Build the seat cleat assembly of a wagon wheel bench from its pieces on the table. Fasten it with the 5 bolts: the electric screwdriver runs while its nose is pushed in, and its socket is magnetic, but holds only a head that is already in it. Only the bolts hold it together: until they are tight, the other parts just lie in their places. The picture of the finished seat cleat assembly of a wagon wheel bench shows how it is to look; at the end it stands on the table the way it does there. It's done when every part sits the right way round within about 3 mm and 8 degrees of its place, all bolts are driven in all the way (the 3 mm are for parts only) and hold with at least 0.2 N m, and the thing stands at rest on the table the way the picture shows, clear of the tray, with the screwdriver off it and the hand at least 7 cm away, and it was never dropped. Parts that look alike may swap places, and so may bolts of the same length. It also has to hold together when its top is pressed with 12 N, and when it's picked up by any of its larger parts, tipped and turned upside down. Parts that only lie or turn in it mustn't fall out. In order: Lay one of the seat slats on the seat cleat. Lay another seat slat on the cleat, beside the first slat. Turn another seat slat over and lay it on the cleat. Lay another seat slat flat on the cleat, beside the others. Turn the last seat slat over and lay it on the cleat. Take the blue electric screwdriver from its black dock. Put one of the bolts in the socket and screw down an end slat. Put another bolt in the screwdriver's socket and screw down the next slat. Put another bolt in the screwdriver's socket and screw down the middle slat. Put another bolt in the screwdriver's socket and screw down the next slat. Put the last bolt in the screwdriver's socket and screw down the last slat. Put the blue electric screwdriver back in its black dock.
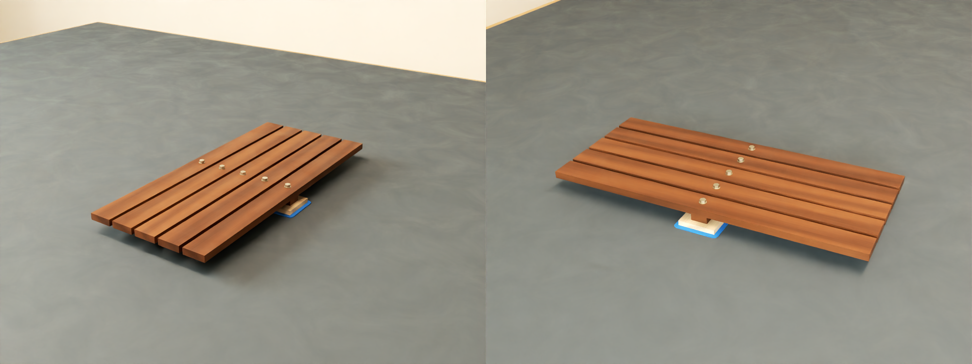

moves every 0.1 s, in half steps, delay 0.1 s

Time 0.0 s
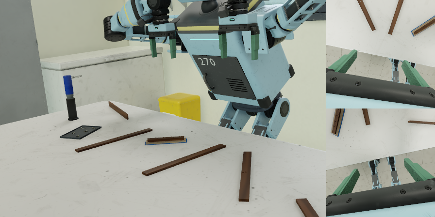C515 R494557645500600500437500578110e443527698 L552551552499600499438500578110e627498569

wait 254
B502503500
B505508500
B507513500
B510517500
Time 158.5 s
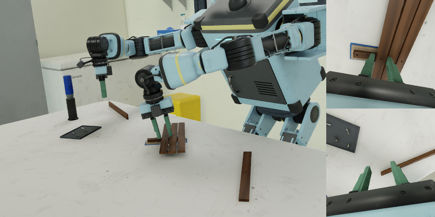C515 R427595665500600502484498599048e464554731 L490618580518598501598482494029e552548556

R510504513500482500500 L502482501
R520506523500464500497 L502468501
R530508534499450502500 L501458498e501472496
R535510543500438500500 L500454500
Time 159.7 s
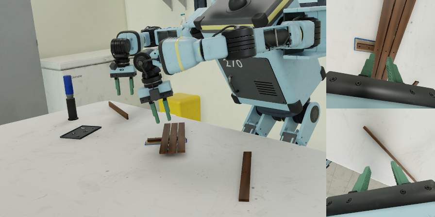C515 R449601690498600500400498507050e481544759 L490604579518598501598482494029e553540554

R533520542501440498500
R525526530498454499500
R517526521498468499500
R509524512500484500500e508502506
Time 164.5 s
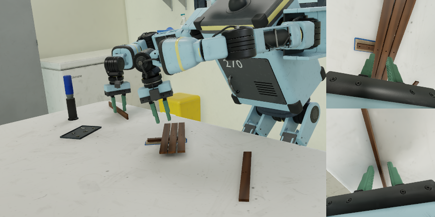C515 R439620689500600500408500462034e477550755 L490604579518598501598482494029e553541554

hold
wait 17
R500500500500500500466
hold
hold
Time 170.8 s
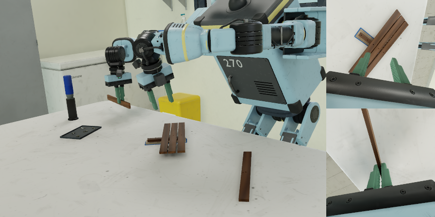C515 R443607683501600495410498456006e477548755 L492586577517595526585473544050e557536549

R552458418483474499500 L501422488521430476500
R554460415481472498500 L500422487522432472500
R553462414481472498500 L500418487523430467500
R551460410480474499500 L501414488526430464500
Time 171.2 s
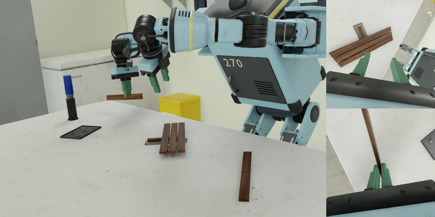C515 R454598666504598483420493440006e474549750 L492569574514586549546451574050e560531546

R552460411480474502500e474510456 L503420490524438463500
R555458411480474502500 L502432494523446462500e504482501
R551460416480474502500 L503454505518458468500
R549464419480476502500 L505478517513472477500
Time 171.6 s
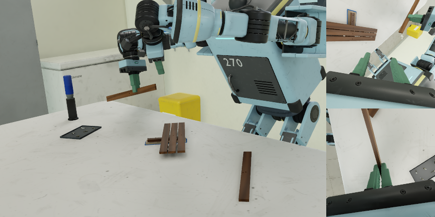C515 R465589647507595470434482427006e468551740 L492553572509573568497432573050e562528546

R552466418479476504500 L506506525508484486500
R553460414478476505500 L505516527505492494500
R555456414479476507500 L503518522
R555454414478476508500 L502514514
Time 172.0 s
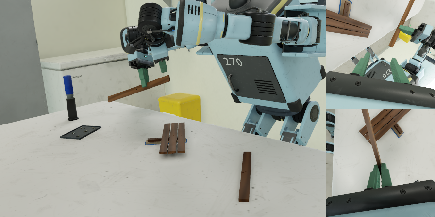C515 R477581629511590458448469420006e463554728 L493554577508568573482429568050e564529543

R554456413478476508500
R551460413478476508500
R552458411477476510500e489498417 L500500500
R551458413476478511500 Le501494498
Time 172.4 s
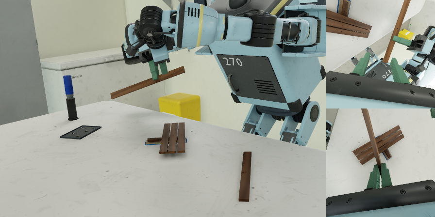C515 R488572610514583446466453419006e460556710 L493555579508568573483429568050e565530542

R553458414477480513500
R553456417479480511500
R550462427481482511500
R540472440483486509500
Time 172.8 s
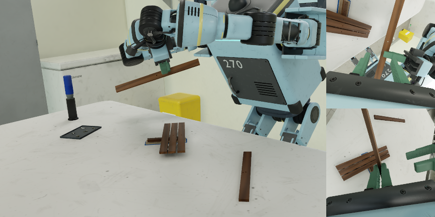C515 R500563592517575436483438423006e459555692 L493555579508568573483429568050e565530542

R528480458487490507500
R516488477492494504500
R507492488
hold
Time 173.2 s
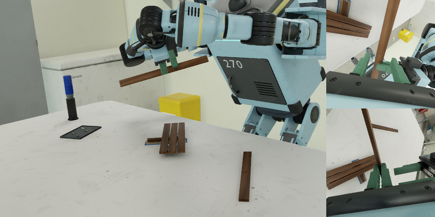C515 R505559584517570431491432428006e461554682 L493555579508568573483429568050e565530542

R500500500
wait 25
L500502503
L501508508
L503514515
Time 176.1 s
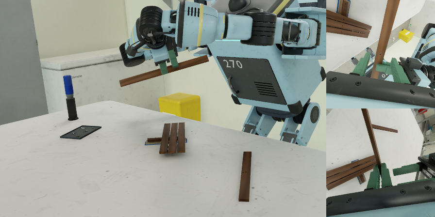C515 R505559584518570431490432428006e461554682 L493556579508568573483429568050e565530542

L504520521498502499500
L504520521
L502516517
L501508508
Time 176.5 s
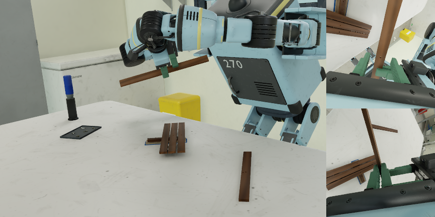C515 R505559584518570431490432428006e461554682 L494560583509569572483430569050e565531541

hold
L500500500
L499500502500500500460
L499500502500500500460
L500500500500500500460
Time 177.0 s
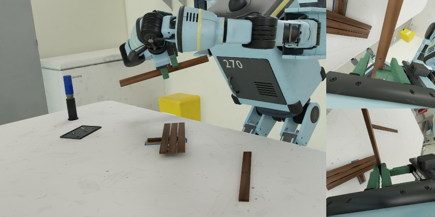C515 R505559584518570431490432428006e461554682 L494560584509569572483430569050e565532541

L500500500500500500466
hold
hold
hold
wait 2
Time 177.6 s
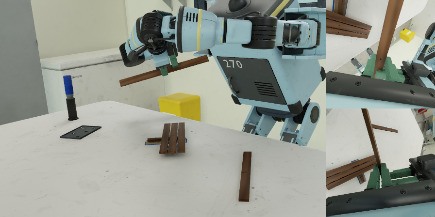C515 R505559584517570431490432428006e461554682 L494560584509569572483430569023e565532541

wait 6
R500500500500500500522
hold
hold
hold
hold
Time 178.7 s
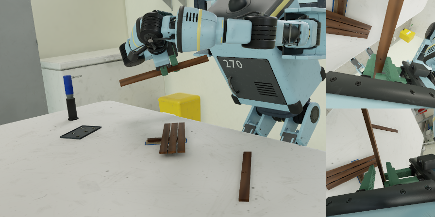C515 R505559584517570431490432428028e461554682 L494560584509569572483430569023e565532541

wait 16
L501500498
R500496503 L501504496
R498490509 L502512491499502502500
R496482518 L501522488497508508500
R493474525e494480521 L500532487494516513500
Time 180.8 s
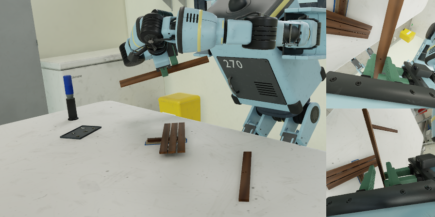C515 R505558585517570431490432428028e461554683 L494561583509569572483430569023e565533541

R492464532 L496540489488528521500
R491456537 L491546493483536528500
R491458534 L487550497480546532500
R493462528 L487552500478554534500e478502521
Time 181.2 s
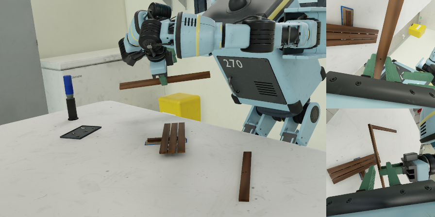C515 R503551592517570431490432428028e459549687 L493570581511576564507435575023e564535542

R495474519 L487552500478558534500
R497480510 L486552499480560532500
L486550499480558528500
R500498500 L486550499480558522500e479502524
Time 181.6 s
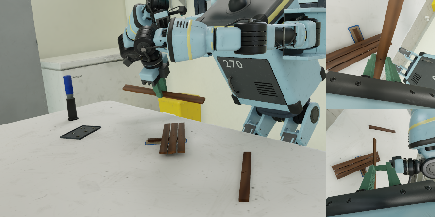C515 R502545596517570431491431428028e459546690 L491579581514586549548451573023e559536547

Re500496503 L486550499479562519500
L486548499481564518500
L483546499480566515500
L486558499481566511500
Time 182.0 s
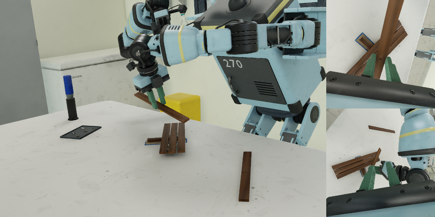C515 R502543596517570431491431428028e459545690 L487591580516595526586473543023e554536553

L484550498483560509500
L485550496485552506500
L491550498488538503500
L494550501493524502500
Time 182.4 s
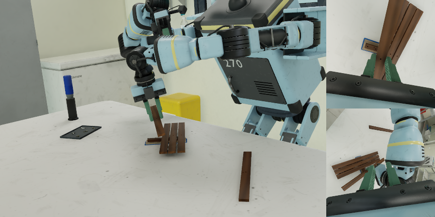C515 R502544596517570431491432428028e459545690 L484603580518598506598482504023e549541560

L497546500
L498538499
L500528500500500500500
L499516502
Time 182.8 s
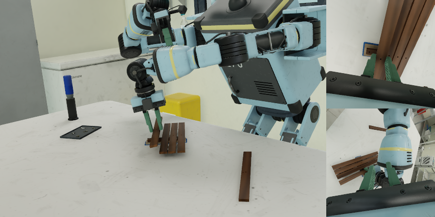C515 R502544596517570431491432428028e459545690 L483612580517599501598483494023e548546562

L500508500
hold
hold
hold
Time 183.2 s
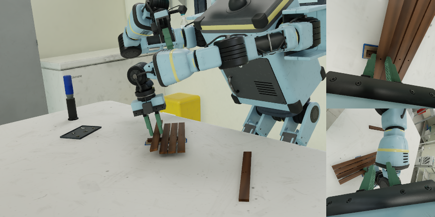C515 R502544596517570431491432428028e459545690 L483615580517599501598483494023e548547562

hold
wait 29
L500502500500500503500
L500506500499502504500
L500508500
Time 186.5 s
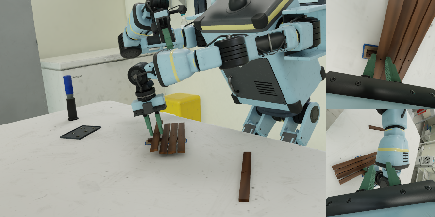C515 R502544596517570431490432428028e459545690 L483615580516599501599484494023e548547562

L500508500
L500506500
L500504500
L500502500
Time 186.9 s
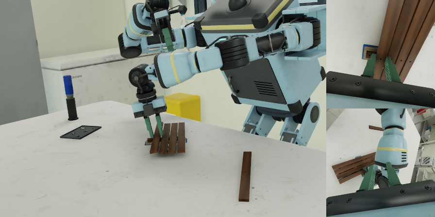C515 R502544596517570431490432428028e459545690 L483617580515599500599485493023e548548561

L500502500
L500502500
hold
hold
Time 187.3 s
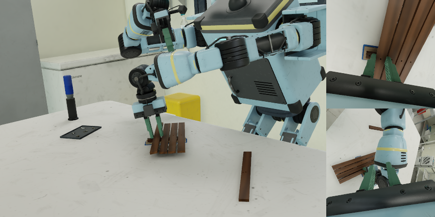C515 R502544596517570431491432428028e459545690 L483617580515599500599485493023e548548562

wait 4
L500500500500500500514
L500500500500500500506
hold
hold
hold
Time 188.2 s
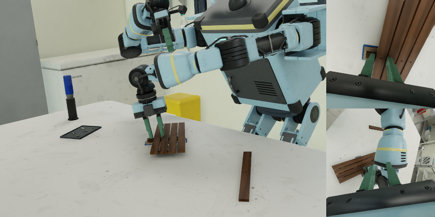C515 R502544596517570431491432428028e459545690 L483617580515599500599485493029e548549562

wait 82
L500496500
L500490500
L500480497
L504468495e503476492
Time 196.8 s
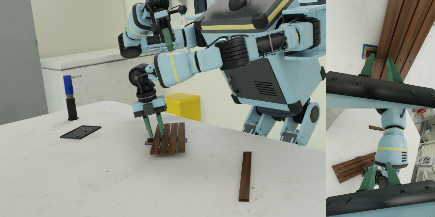C515 R502544596517570431491432428028e459545690 L483616580515599500599485493029e548548561

L509460489500500500521
L520460475502500501500
L533470458500502503500
L549480442500504503500
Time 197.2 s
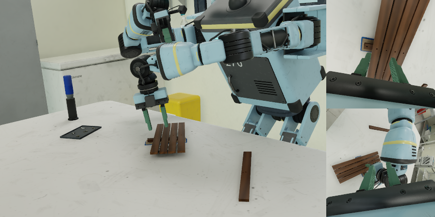C515 R502544596517570431490432428028e459545691 L486608576514599501599486493050e551543557

L558490433502506504500e561484429
L562494424502506504500
L564498423502504504500
L566500422502504504500e577494438
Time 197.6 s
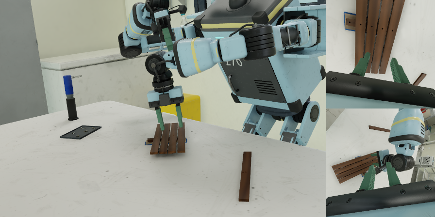C515 R502544596517570431490432428028e459544691 L499605561511599501599489489050e564540542

L569498419500506503500
L567496418500506503500
L567496415501506506500e584494455
L567498415
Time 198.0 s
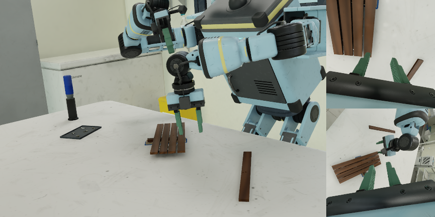C515 R502544596517570431491431428028e459545691 L513605544508600501599492485050e581539530

L568500414500504503500
L565496414501506506500e580496476
L569500417501506506500
L569498419499506504500
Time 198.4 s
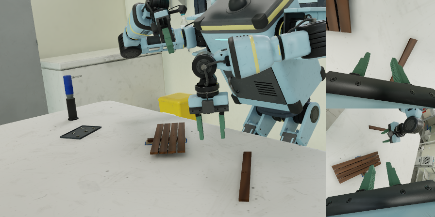C515 R502544596517570431490432428028e459545690 L526605527505600501598496482050e599538523

L566504422500506503500
L559506429500504503500
L550514440500504503500
L535520456500502503500e531504499
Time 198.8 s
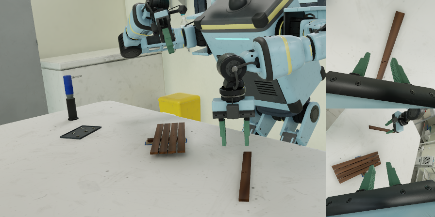C515 R502544596517570431491432428028e459545690 L541606509501600501597499478050e615539520

L522522469
L510520487
L504518498500502500500
L500508500
